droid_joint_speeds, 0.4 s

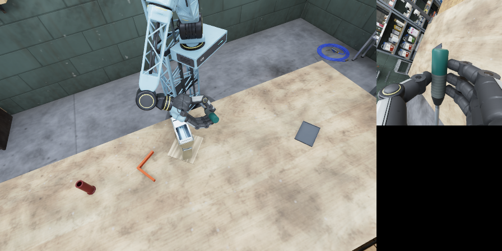R joints 54 35 -18 110 66 84 0, 480 -422 322, 69 55 -47, 0 -65 -76, 25, tips 0 -26 175, 30 23 178, 0 23 178, -30 23 178. Torso joints 529. Base. Camera 770 -830 970, -42 39 -82, 78 62 -10

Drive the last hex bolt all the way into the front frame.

[0.42, -0.10, 0.02, 0.36, 0.29, 0.29, -1.18, 0.93, 0.000, 0.000, 0.000, 0.000, 0.000, 0.000, 0.000, 0.000, 0.000, 0.000, 0.000, 0.000, 0.001, 0.000, 0.000, 0.000]
